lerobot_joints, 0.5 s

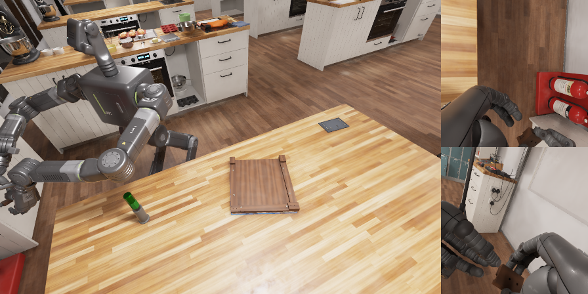R joints 61 64 -65 111 44 -41 60, 547 -232 184, 27 33 -90, 95 3 30, 24, tips 15 26 124, 24 65 126, 6 66 125, -10 43 56, -22 41 51. L joints 80 6 -82 77 -112 57 -26, 543 -183 193, 12 -93 -35, -36 -36 86, 33, tips 15 -23 124, 24 -71 125, 6 -70 125, -10 -40 66, -22 -39 59. Torso joints 283. Base. Camera 654 771 850, -66 -30 -69, -35 93 -7
{"right_j1.pos": 60.8, "right_j2.pos": 63.8, "right_j3.pos": -64.7, "right_j4.pos": 111.4, "right_j5.pos": 43.8, "right_j6.pos": -41.3, "right_j7.pos": 60.4, "right_grip.pos": 25, "right_thumb_x.pos": 15.2, "right_thumb_y.pos": 26.4, "right_thumb_z.pos": 123.9, "right_index_x.pos": 24.1, "right_index_y.pos": 65.4, "right_index_z.pos": 125.5, "right_middle_x.pos": 6.3, "right_middle_y.pos": 65.6, "right_middle_z.pos": 125.1, "right_ring_x.pos": -10.0, "right_ring_y.pos": 42.6, "right_ring_z.pos": 56.0, "right_little_x.pos": -21.6, "right_little_y.pos": 41.4, "right_little_z.pos": 51.3, "left_j1.pos": 79.8, "left_j2.pos": 6.2, "left_j3.pos": -81.7, "left_j4.pos": 77.3, "left_j5.pos": -111.8, "left_j6.pos": 56.7, "left_j7.pos": -26.1, "left_grip.pos": 34, "left_thumb_x.pos": 14.6, "left_thumb_y.pos": -23.0, "left_thumb_z.pos": 124.0, "left_index_x.pos": 24.1, "left_index_y.pos": -70.9, "left_index_z.pos": 125.4, "left_middle_x.pos": 6.0, "left_middle_y.pos": -70.2, "left_middle_z.pos": 125.1, "left_ring_x.pos": -9.8, "left_ring_y.pos": -40.2, "left_ring_z.pos": 65.7, "left_little_x.pos": -21.6, "left_little_y.pos": -39.5, "left_little_z.pos": 59.5, "t1.pos": 283.0, "forward.pos": 0.0, "left.pos": 0.0, "turn_left.pos": 0.0}

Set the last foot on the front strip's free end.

{"right_j1.pos": 60.7, "right_j2.pos": 63.9, "right_j3.pos": -64.7, "right_j4.pos": 111.3, "right_j5.pos": 43.9, "right_j6.pos": -41.2, "right_j7.pos": 60.3, "right_grip.pos": 9, "right_thumb_x.pos": 16.2, "right_thumb_y.pos": 39.8, "right_thumb_z.pos": 120.4, "right_index_x.pos": 23.0, "right_index_y.pos": 57.2, "right_index_z.pos": 123.4, "right_middle_x.pos": 6.0, "right_middle_y.pos": 58.4, "right_middle_z.pos": 122.7, "right_ring_x.pos": -10.1, "right_ring_y.pos": 42.9, "right_ring_z.pos": 55.8, "right_little_x.pos": -21.2, "right_little_y.pos": 41.2, "right_little_z.pos": 51.7, "left_j1.pos": 80.5, "left_j2.pos": 13.8, "left_j3.pos": -80.5, "left_j4.pos": 85.3, "left_j5.pos": -110.0, "left_j6.pos": 58.5, "left_j7.pos": -26.1, "left_grip.pos": 34, "left_thumb_x.pos": 14.8, "left_thumb_y.pos": -22.9, "left_thumb_z.pos": 124.0, "left_index_x.pos": 24.1, "left_index_y.pos": -70.7, "left_index_z.pos": 125.3, "left_middle_x.pos": 5.9, "left_middle_y.pos": -70.1, "left_middle_z.pos": 125.2, "left_ring_x.pos": -9.9, "left_ring_y.pos": -40.2, "left_ring_z.pos": 65.8, "left_little_x.pos": -21.5, "left_little_y.pos": -39.5, "left_little_z.pos": 59.7, "t1.pos": 283.0, "forward.pos": 0.0, "left.pos": 0.0, "turn_left.pos": 0.0}
